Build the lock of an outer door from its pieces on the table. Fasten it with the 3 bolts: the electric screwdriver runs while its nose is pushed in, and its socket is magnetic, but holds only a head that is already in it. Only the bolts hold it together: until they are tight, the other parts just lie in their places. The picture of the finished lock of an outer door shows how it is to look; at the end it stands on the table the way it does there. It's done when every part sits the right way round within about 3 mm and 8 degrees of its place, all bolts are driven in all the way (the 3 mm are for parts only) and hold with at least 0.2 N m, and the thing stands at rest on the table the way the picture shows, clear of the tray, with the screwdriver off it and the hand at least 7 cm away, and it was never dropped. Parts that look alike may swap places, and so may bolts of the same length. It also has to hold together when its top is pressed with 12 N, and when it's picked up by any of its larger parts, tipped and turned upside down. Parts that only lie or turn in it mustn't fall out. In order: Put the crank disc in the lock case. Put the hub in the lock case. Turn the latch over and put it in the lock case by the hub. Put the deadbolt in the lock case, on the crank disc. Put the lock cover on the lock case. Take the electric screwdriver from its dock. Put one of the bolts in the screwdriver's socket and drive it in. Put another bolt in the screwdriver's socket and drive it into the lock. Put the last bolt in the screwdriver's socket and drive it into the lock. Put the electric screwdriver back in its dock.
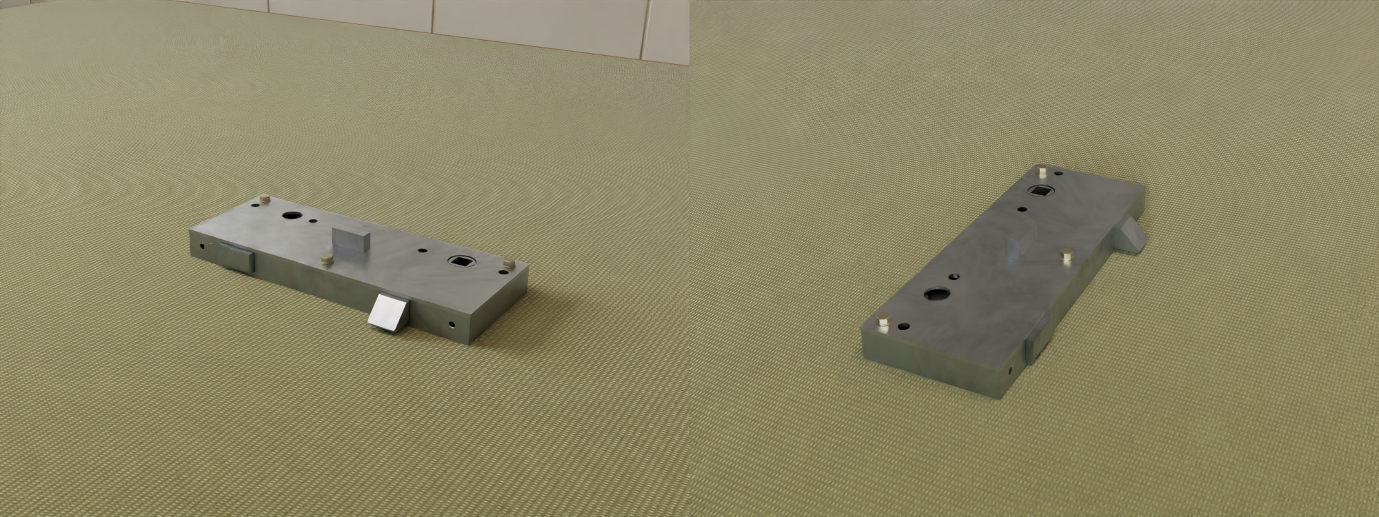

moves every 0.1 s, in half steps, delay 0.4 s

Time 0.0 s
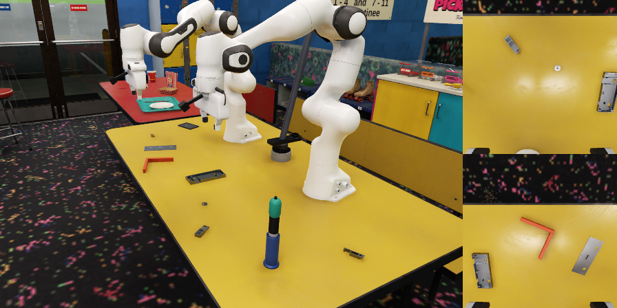C522 R402589632500600500452500588080e488515712 L488589532500600500452500588080e596508577

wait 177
L500504500
L499512502500502500500
L497528505500502500464
L495546509500504500500
L493564512500506500500
L490580513500508500500
L491594515500508500500
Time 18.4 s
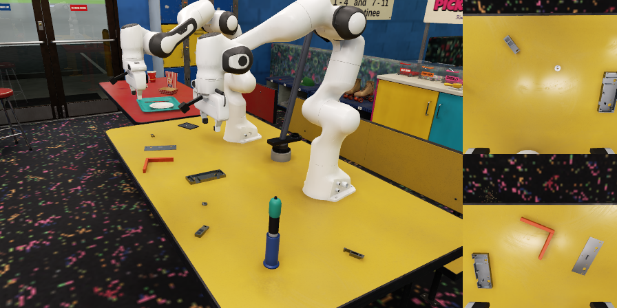C522 R402589632500600500452500588080e488515712 L487591533500600500453500588080e595508577

L490598517499510502500
L488598519499510502500
L487598518500510500500
L488598516500510500500
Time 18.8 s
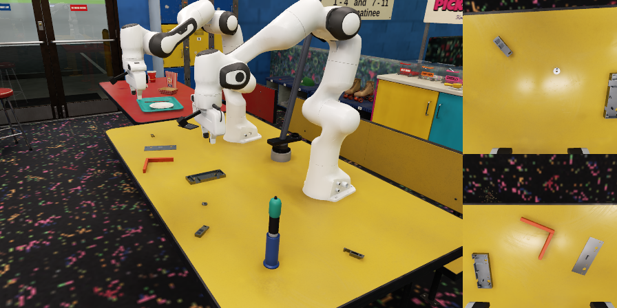C522 R402589632500600500452500588080e488515712 L486605535501600500457500590044e591509574

L490598517499510502500
L491598518499508502500
L491596518501508503500
L491590515501508503500
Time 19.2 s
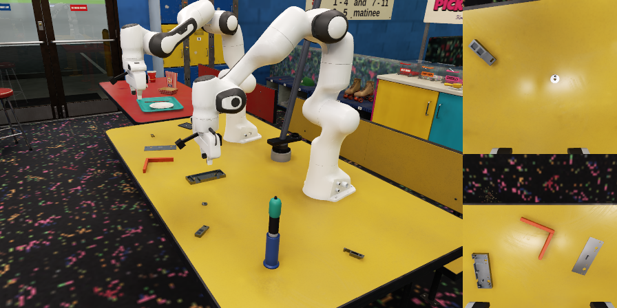C522 R402589632500600500452500588080e488515712 L483629539501600500465500594044e576512568

L491582511499508502500
L493570507
L495556504499502502500
L498540503
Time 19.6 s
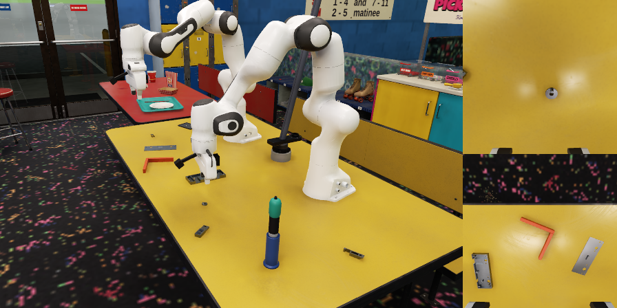C522 R402589632500600500452500588080e488515712 L481649543500600500471500596044e562518562

L500524500
L498512499
L498504499
hold
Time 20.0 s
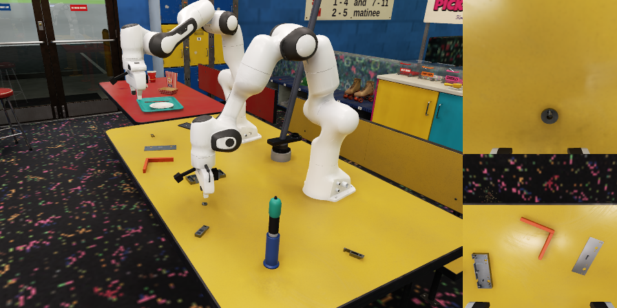C522 R402589632500600500452500588080e488515712 L480661544500600500473500596044e555523560

hold
hold
hold
hold
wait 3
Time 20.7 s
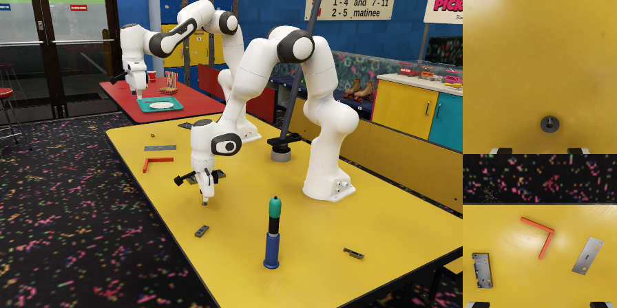C522 R402589632500600500452500588080e488515712 L480663544500600500473500596044e552525559

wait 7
L501504503500500500469
L500512507
L499520513
L498526515
L497526512500498500500
L500522504
L500516500
L500512500
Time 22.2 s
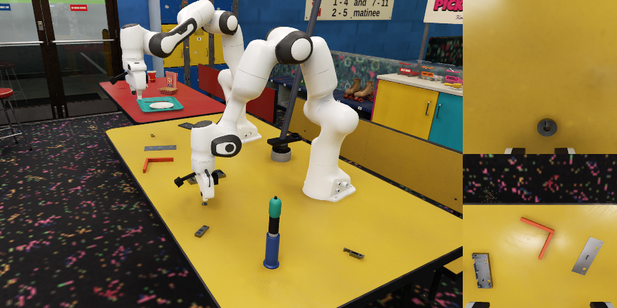C522 R402589632500600500452500588080e488515712 L480665545500600500473500596016e551526559

L502510501
hold
L500502500
hold
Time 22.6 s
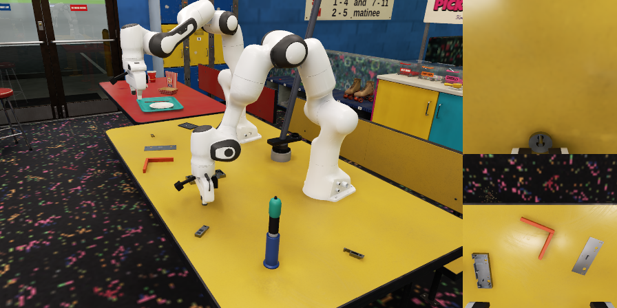C522 R402589632500600500452500588080e488515712 L479670547500600500472500596013e547528558

L500502500
hold
hold
hold
hold
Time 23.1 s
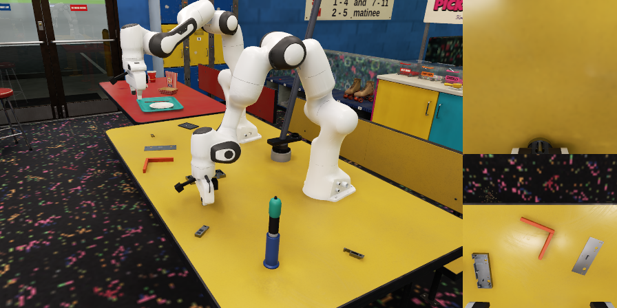C522 R402589632500600500452500588080e488515712 L479671547500600500472500596013e546529558

L500500500502500501496
hold
L500500500500500500497
hold
L500500500500500500497
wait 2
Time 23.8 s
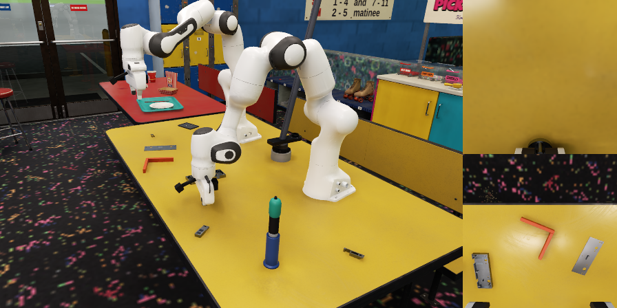C522 R402589632500600500452500588080e488515712 L479671547499600500472500596008e546529558

L500500500500500500504
hold
hold
hold
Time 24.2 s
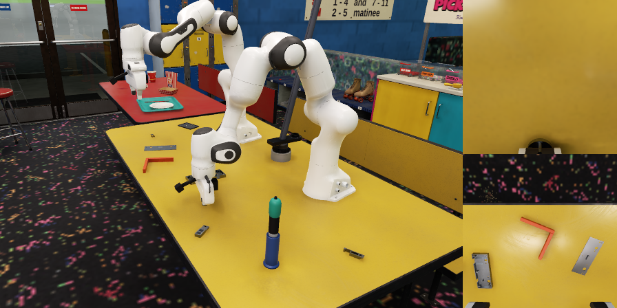C522 R402589632500600500452500588080e488515712 L479671547500600500472500596003e546529558

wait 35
R498498503 L500498500
R495494511499500502500 L500494500
R492490525498502503464 L500486500
R487484541499504506500 L500476500
R480478556498506508500 L498468503500502500500
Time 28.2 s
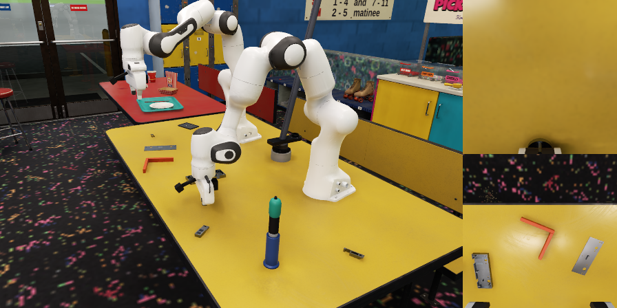C522 R402589632500600500452500588080e488515712 L479671547500600500472500596003e546529558

R475476571495510511500 L496464510501508498500
R477484584495514511500 L494464522501514498500
R480496586495518511500 L491470537500524500500
R482510587494522513500 L485480554500536500500
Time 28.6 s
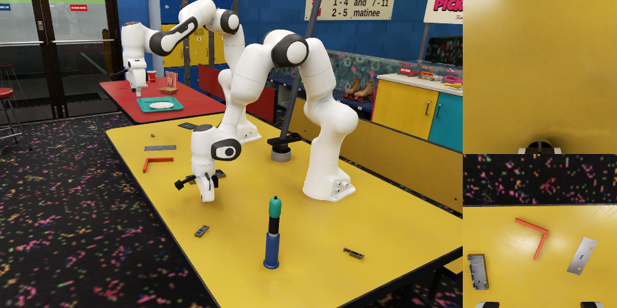C522 R399586640496600498454500589050e492513717 L479667547499600500473500596003e549527559

R486524588493526512500 L480488570500548500500
R491532588493528512500 L478494582500556500500
R492538586491532511500 L477496591500558500500
R491540584489536510500 L476496593500558500500
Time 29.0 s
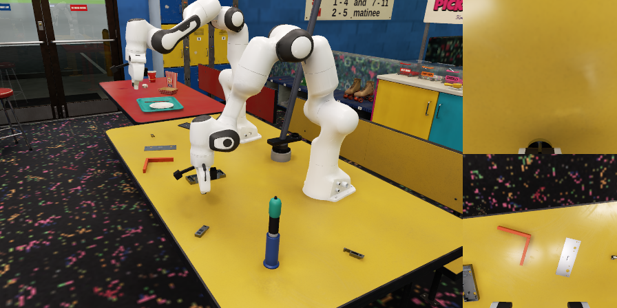C522 R395584656488599496464499593044e497510723 L478661553500600500486500599003e553524561

R493548585488544509500 L474496592500560500500
R495552581483550508500 L473496589500560500500
R497558581480556509500 L474498592502560501500
R500560577477562507500 L476500589501556503500
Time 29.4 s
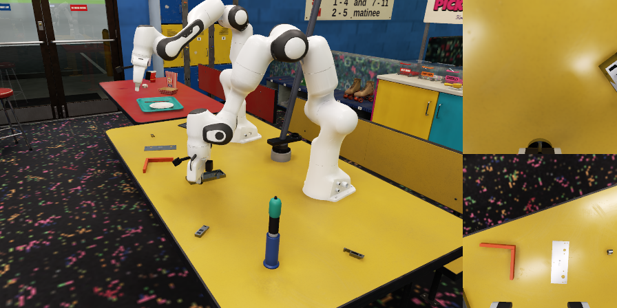C522 R392592677478597493489505599044e505509731 L473659573500600500532500595003e551524565

R501562575475566506500 L480504575501550503500
R501562578474566505500 L484510561500540500500
R503562575471566506500 L488520542500528500500
R503560568471564506500 L494524529502518501500
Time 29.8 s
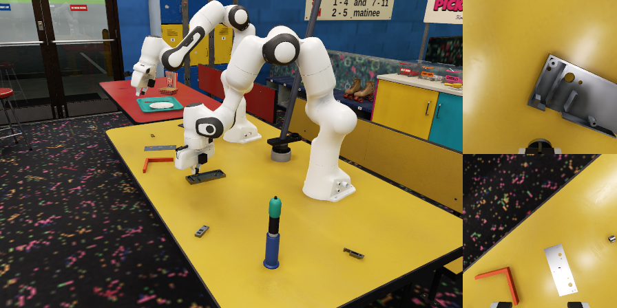C522 R391603691470595491524517596044e507508733 L468659590500600500567500575003e548526568

R503558556473560502500 L499522513502508501500
R502552546472556499500 L500520504500502500500
R502540534477546500500 L500514500
R501530524484534499500e470506491 L500508500
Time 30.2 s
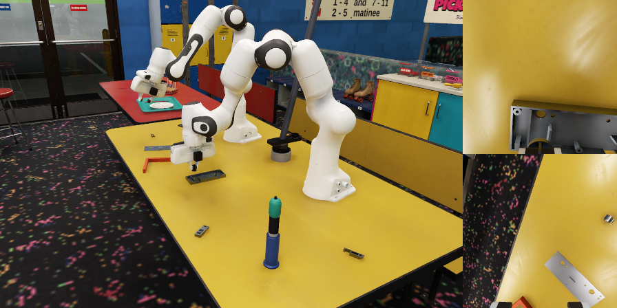C522 R392617709460591488568539562044e503509734 L465663602499600500585501553003e542531570

R499524516487526499500
R499526516487526499500 L500504500
R502524513487526499500 L499504497
R502528515485530498500
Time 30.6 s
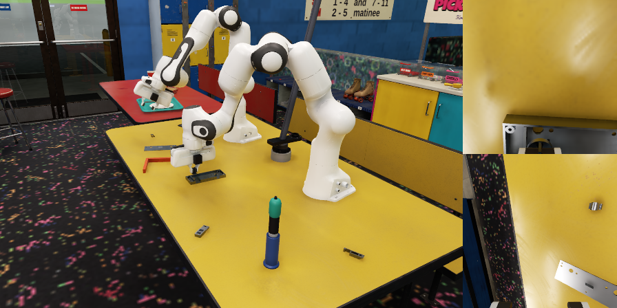C522 R393625717455588486583547530044e498510732 L465665603499600500585501552003e540533571

R501532517479536496500e472512462 L500500500
R501536517476540497500
R502538520471546498500
R506546529463558496500
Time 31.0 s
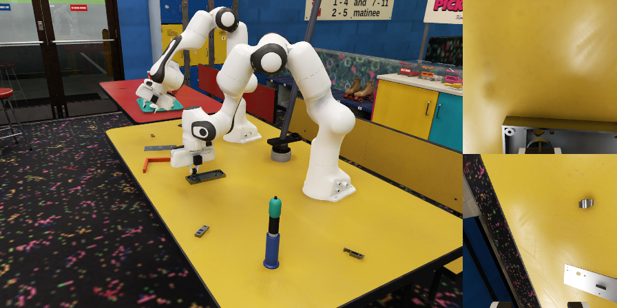C522 R393630721452587487587549503044e491511727 L465666603499600500585501552003e539533570

R507552535458566495500
R509554536454566495500
R507554535454564495500
R507552535455562496500
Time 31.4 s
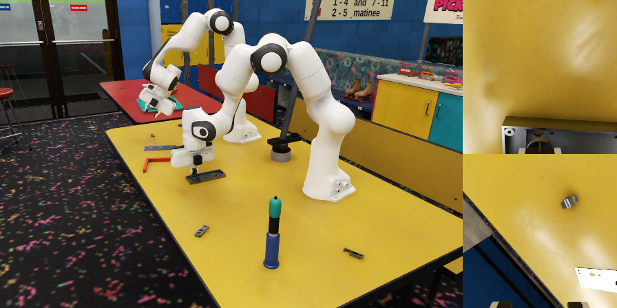C522 R394637725449585486584545469044e487513721 L465666603499600500585501552003e539533571

R507552530460556497500
R505550526467544496500
R504546517474530496500
R503538511484518499500
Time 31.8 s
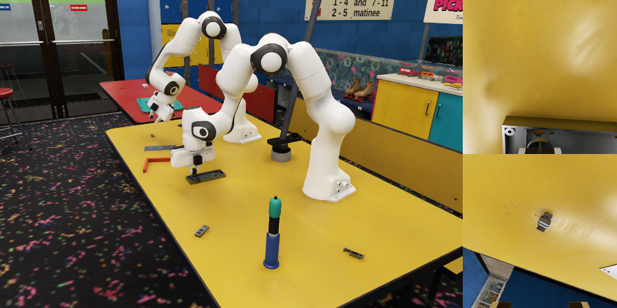C522 R395650733444581484552520417044e477519715 L465666603499600500585501552003e539533571

R503530507493510500500
R502520504
R500510500
hold
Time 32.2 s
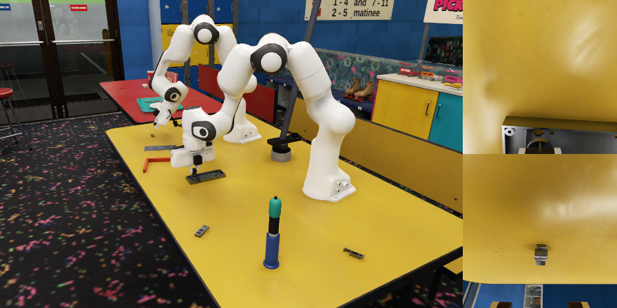C522 R396660738441579483529501404044e470524712 L465666603499600500585501552003e539533571

hold
R500500500
hold
hold
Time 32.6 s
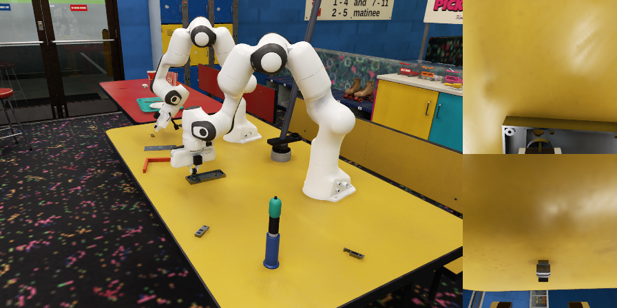C522 R396663738441579484527500404044e467526711 L465666603499600500585501552003e539533571

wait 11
L500502500
L500504500502502501500
L501508498504502500500
L501510498
L501510498502500501500
L500508500502500501500
L501508498
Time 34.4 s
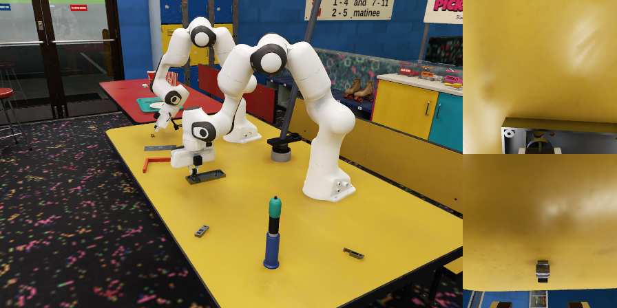C522 R396663738441579484527501404044e467526711 L465667603499600501586500551003e539534570

L500506500
L500504500
L498502499
L498502499
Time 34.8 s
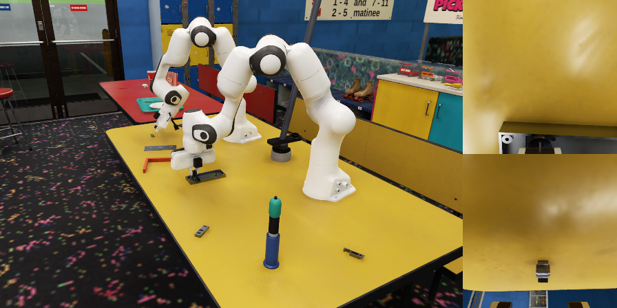C522 R396663738441579484527501404044e467526711 L465669603499600502586500551003e538535569

hold
L500502500
hold
hold
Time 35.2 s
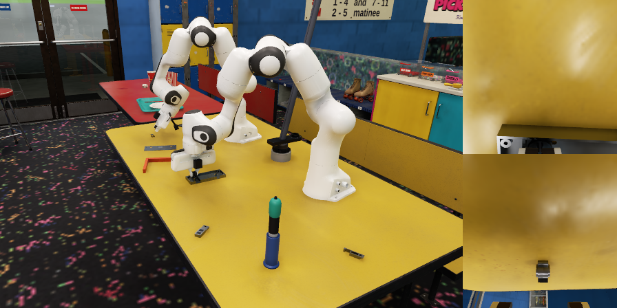C522 R396663738441579484527501404044e467526711 L465670602499600502586500551003e538535569

hold
hold
hold
hold
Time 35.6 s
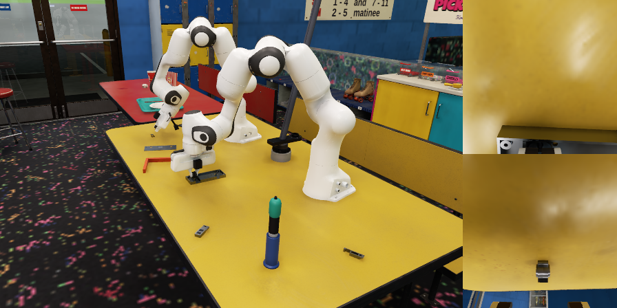C522 R396663738441579484527501404044e467526711 L464670602499600502586500551003e537536569

hold
hold
hold
hold
hold
hold
L500500500500500500514
L500500500500500500506
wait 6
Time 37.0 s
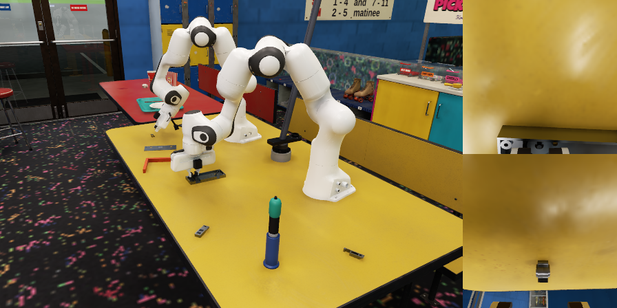C522 R396663738441579484527501404044e467526711 L464670602499600502586500551008e537536569

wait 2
L500496500
L500488500
L500482500
L500480500
L500486500
hold
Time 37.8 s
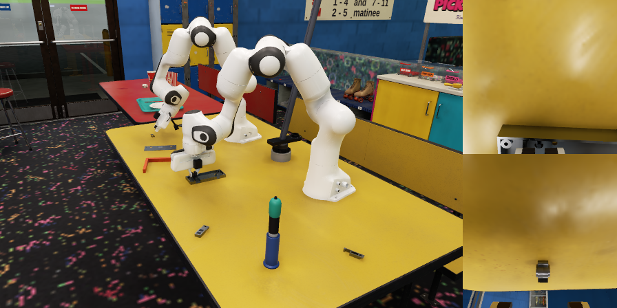C522 R396663738441579484527501404044e467526711 L465669602499600502586500551008e538536569

hold
hold
hold
hold
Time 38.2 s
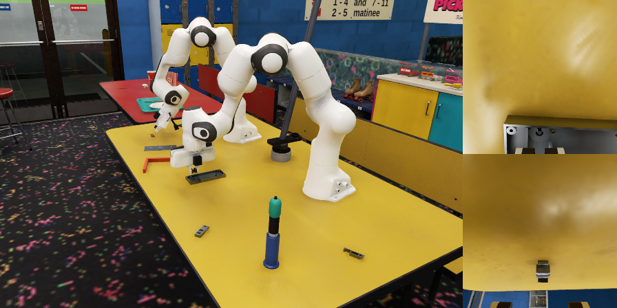C522 R396663738441579484527501404044e467526711 L464666603499600502586500551008e540533569

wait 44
R500502500500500500480
R498508499
R496516495
R493524493497498501500
R490528494
R492526498
R492518498
